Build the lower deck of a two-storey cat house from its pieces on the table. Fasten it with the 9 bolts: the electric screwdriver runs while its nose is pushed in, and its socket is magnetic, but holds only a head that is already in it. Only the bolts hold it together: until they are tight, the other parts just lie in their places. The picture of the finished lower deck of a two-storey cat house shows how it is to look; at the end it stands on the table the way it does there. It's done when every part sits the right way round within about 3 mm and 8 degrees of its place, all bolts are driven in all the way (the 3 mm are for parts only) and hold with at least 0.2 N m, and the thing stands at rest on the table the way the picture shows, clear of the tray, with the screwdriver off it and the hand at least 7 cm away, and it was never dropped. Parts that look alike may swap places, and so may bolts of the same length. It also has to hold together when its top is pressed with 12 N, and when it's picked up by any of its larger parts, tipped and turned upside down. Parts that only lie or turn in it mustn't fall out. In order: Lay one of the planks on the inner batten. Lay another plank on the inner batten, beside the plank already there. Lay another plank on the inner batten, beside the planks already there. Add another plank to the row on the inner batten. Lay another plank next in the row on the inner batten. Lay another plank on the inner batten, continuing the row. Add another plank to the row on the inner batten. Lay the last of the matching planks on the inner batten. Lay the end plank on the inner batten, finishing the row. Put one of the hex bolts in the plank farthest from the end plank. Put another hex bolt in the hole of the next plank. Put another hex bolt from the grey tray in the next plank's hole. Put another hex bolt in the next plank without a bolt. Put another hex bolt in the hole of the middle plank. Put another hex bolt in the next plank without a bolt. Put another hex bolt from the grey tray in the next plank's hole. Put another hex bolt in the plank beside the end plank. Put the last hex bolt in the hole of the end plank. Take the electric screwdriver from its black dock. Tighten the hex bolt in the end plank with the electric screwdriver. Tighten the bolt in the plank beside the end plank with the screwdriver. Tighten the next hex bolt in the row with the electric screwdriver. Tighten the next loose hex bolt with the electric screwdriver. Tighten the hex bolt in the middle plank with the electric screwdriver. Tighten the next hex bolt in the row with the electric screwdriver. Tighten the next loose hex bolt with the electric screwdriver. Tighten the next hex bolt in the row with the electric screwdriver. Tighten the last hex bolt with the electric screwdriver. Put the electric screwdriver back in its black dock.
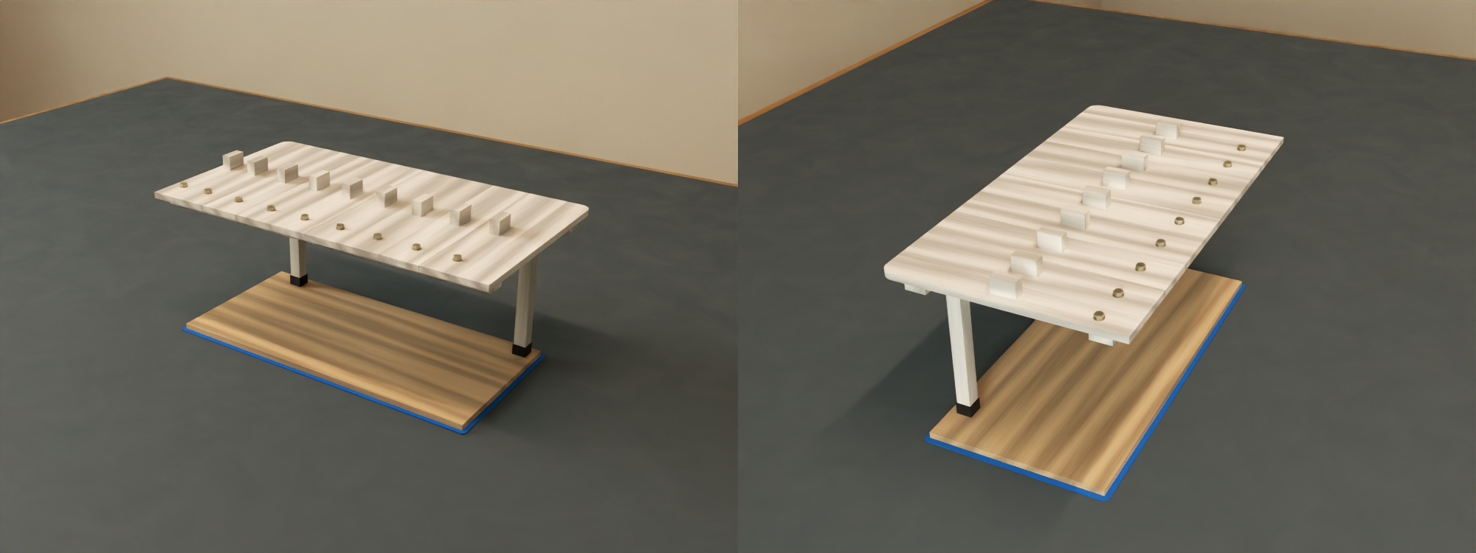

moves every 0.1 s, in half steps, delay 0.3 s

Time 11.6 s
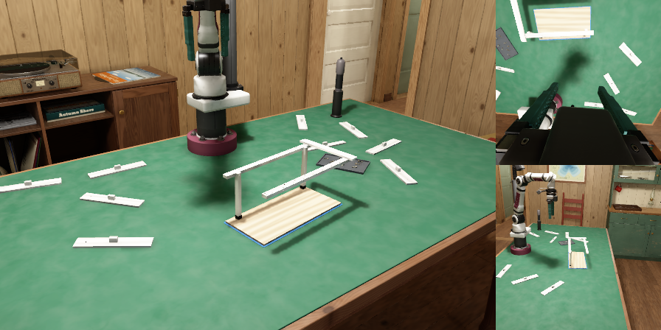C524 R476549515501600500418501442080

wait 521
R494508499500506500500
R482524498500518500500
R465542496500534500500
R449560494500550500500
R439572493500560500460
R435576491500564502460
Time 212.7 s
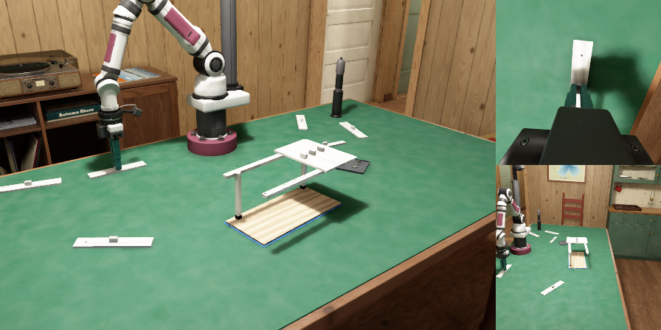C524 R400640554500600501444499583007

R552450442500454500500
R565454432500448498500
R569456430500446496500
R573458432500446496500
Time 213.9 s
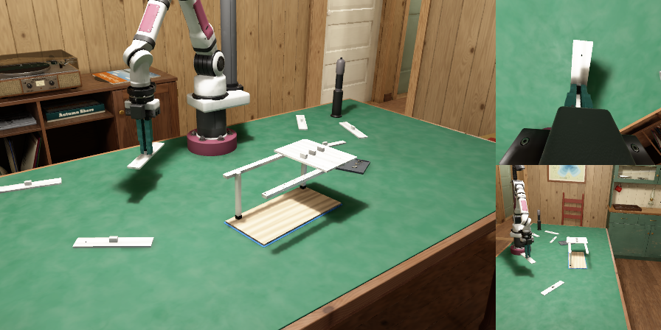C524 R433614524499600501401499515007

R593470453500456496500
R596470455500458496500
R598472459498460496500
R598478463498464498500
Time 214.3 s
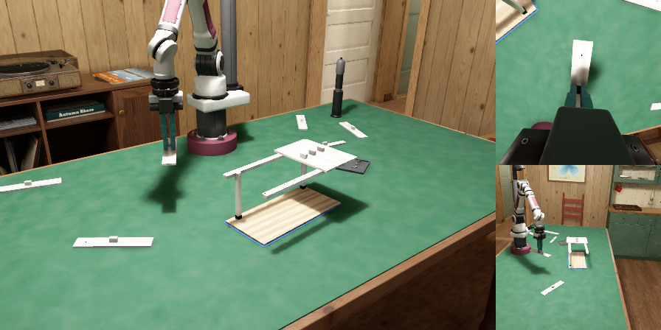C524 R453606512499600501403499478007

R601484465500466498500
R605488468500470498500
R606492472500474496500
R608496476498478496500
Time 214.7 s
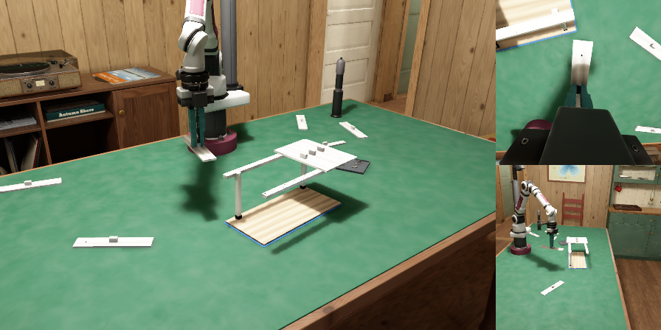C524 R470601505499600500411500455007

R610500478498482496500
R611502482500486498500
R609504488500488498500
R610506492
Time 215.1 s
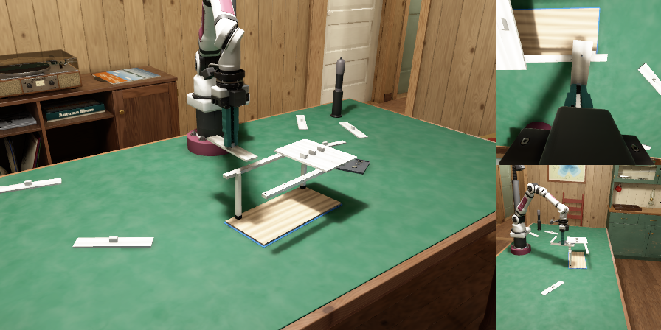C524 R492599499500600501421500439007

R602508495
R588514496
R564520497
R532528498
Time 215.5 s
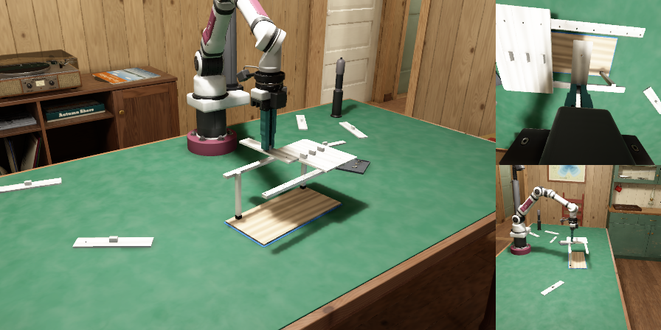C524 R514600496499600501426500433007

R508528499500498498500
R500516500
hold
hold
